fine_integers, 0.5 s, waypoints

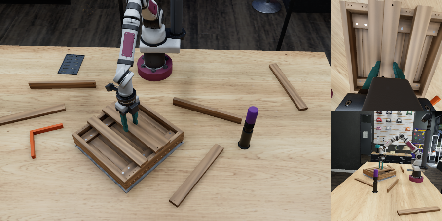R 440 -59 105, 0 0 -100, 75 -66 0, 37. Camera 1241 123 1080, -67 -4 -74, -5 100 -1
44047,-5915,10453,-28570,-13022,-61,3719

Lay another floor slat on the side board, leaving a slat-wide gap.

44014,-5859,10430,-28589,-12940,-52,5219
